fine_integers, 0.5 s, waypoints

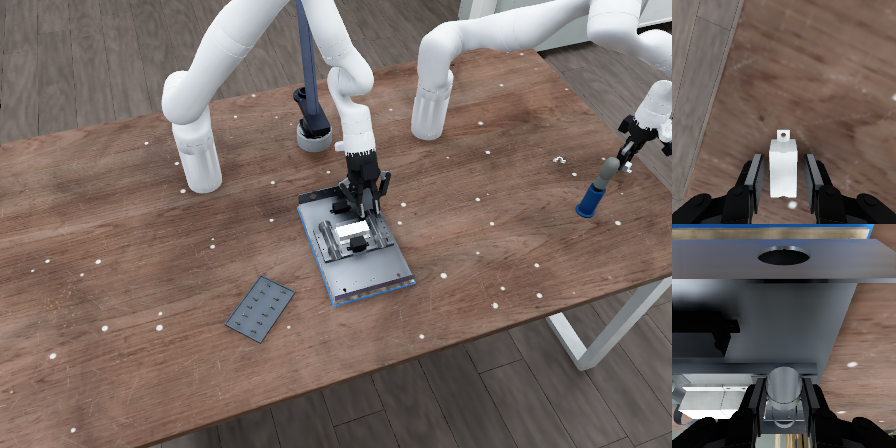R 326 39 56, 54 -1 -84, 2 100 0, 30. L 371 787 29, 0 0 -100, 39 -92 0, 34. Camera 1131 -337 1096, -58 21 -78, 32 95 1
32563,3897,5623,219,25756,-53,2962,37146,78690,2902,30772,6201,-51,3408

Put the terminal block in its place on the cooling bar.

32595,3930,5284,217,25756,-44,1978,37165,78714,3321,30783,6202,-34,4
